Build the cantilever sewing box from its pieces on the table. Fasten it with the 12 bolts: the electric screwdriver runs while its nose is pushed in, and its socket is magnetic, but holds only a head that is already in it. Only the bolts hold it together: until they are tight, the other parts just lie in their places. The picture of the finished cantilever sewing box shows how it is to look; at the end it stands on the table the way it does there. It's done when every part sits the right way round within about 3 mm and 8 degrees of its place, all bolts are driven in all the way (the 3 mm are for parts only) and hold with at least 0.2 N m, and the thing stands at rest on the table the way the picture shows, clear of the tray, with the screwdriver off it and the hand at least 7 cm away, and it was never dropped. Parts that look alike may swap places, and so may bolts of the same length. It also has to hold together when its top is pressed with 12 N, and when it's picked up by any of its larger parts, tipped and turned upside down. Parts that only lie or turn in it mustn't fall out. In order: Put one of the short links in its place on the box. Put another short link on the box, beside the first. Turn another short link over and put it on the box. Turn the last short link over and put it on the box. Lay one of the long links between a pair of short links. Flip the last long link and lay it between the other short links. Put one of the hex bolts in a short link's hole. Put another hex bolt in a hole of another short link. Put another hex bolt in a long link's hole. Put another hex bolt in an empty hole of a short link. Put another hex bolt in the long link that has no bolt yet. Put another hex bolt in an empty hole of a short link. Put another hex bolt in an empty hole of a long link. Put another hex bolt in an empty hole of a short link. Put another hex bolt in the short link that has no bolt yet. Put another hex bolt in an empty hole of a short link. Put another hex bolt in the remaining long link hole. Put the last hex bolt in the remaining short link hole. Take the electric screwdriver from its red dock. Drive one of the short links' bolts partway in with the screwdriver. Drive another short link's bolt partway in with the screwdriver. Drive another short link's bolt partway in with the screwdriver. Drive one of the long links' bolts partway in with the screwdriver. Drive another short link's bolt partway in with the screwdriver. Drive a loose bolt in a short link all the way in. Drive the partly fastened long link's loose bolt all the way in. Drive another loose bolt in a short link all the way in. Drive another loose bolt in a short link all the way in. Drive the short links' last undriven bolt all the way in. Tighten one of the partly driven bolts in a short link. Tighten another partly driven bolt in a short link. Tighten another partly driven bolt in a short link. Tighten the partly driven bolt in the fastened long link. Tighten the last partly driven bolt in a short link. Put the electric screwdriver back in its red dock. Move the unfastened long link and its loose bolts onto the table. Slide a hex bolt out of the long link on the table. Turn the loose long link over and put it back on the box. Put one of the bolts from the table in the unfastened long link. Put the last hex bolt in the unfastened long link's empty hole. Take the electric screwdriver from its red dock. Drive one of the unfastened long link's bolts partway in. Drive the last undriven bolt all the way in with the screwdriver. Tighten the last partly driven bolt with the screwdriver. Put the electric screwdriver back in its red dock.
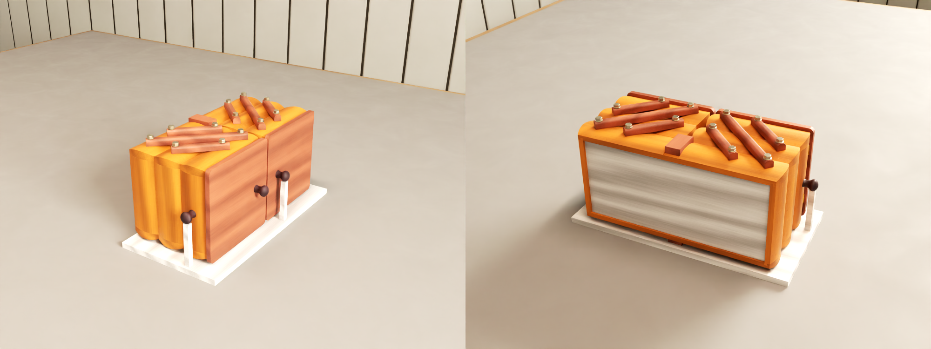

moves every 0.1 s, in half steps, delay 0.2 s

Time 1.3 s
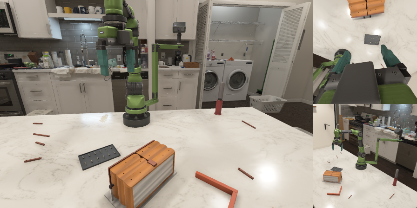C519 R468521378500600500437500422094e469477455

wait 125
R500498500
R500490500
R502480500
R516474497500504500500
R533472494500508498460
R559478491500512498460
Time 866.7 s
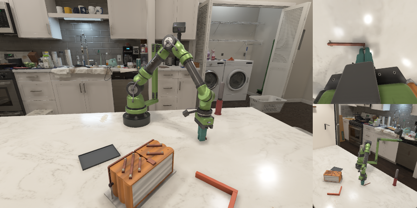C519 R555607416500600500519500402006e518494456

R500494500
R498482500
R500472510500500500506
R505470529
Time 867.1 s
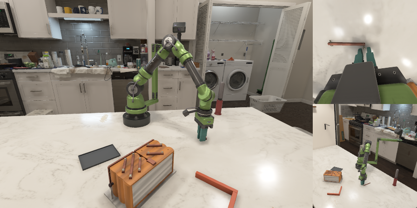C519 R555606416500600500519500402014e518494456

R509478549
R512494563
R511506559
R507512539
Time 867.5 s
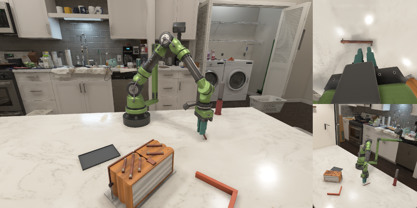C519 R556601424500600500519500402020e514491460

R504514520
R503512508
hold
R500502500
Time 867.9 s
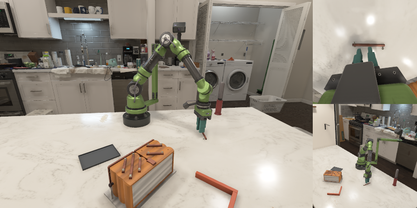C519 R558604431500600500519500402020e515491464

hold
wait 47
R500500500500502500500
R500500498500510500500
R500500498500522500505e504504511
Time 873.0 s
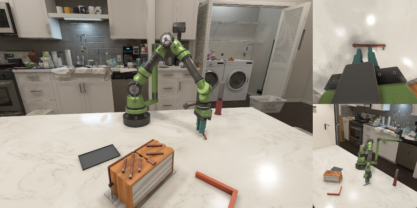C519 R558604431500600500518500402020e515491464

R501498496500536500500
R503498495500546500500
R505498493500552500500
R504498491500554500497
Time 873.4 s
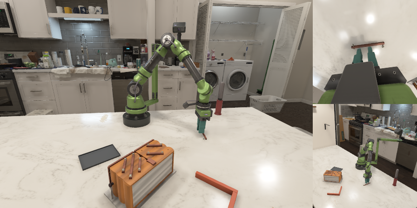C519 R558604431500600500498500400021e516491466

R505498493500554500500
R505498493500554500500
R505498493500554500500
R505500493500554500500e513512518
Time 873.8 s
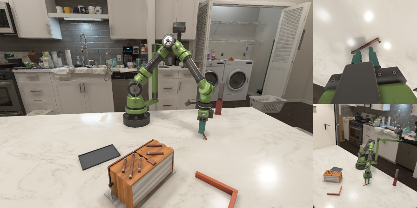C519 R559603429500600500453500412024e518493469

R504500491500554500500
R502498491500554500500
R504498491500556500500
R504498491500556500500
